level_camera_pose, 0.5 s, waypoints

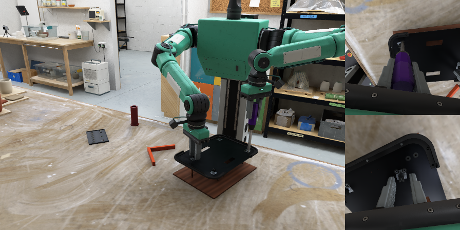R 90 551 939, 0 100 0, -49 0 87, 26. L 312 404 991, 0 100 0, -89 0 -46, 29. Base. Camera 650, 0 38 92, 100 -1 0
R523638485500600500451500587026 L578601498500600500411500454029 B500500500

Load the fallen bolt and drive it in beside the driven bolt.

R523638485500600500451500587018 L578601498500600500411500455019
